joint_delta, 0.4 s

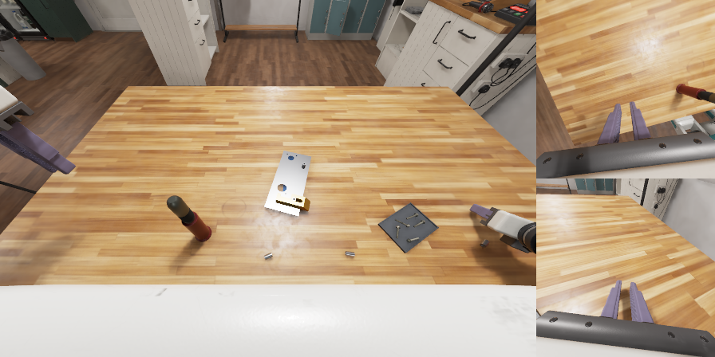R joints 104 115 -135 108 -161 28 -109, 369 -641 32, 65 -37 -66, -49 -87 0, 20. L joints 70 80 -49 106 93 -111 17, 380 442 232, 0 0 -100, -14 -99 0, 20. Torso joints 328. Base. Head 0 55. Camera 142 0 526, 57 0 -82, 0 -100 0

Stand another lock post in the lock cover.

R440520589594603670519500 B500500500
